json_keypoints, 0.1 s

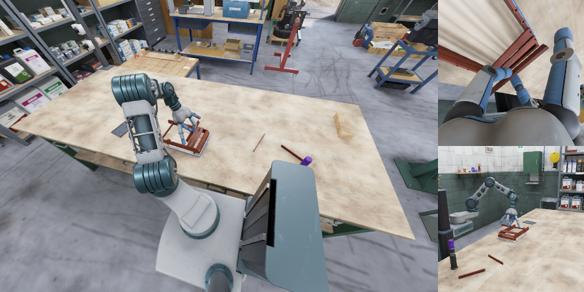R 266 -437 131, -41 3 -91, -91 6 41, 1, tips 0 -10 158, 107 0 151, 0 10 158, -107 0 151. Base. Head -75 54. Camera -41 93 778, 15 -57 -81, -97 -26 0
{"arm": {"points": [314.9, -440.1, 240.7, 275.4, -437.5, 126.9, 256.7, -436.2, 135.3], "thumb": [0.0, -9.7, 158.1], "index": [107.0, 0.0, 151.2], "middle": [0.0, 9.8, 158.3], "ring": [-106.6, 0.0, 151.1]}, "base": [0.0, 0.0, 0.000], "head": [-1.310, 0.942]}

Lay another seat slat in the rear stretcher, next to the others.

{"arm": {"points": [339.7, -444.9, 228.2, 295.2, -441.3, 116.3, 277.3, -440.0, 125.3], "thumb": [0.0, -3.7, 155.7], "index": [106.9, 0.0, 151.2], "middle": [0.0, 0.2, 153.4], "ring": [-106.8, 0.0, 150.7]}, "base": [-0.3, 0.0, 0.001]}
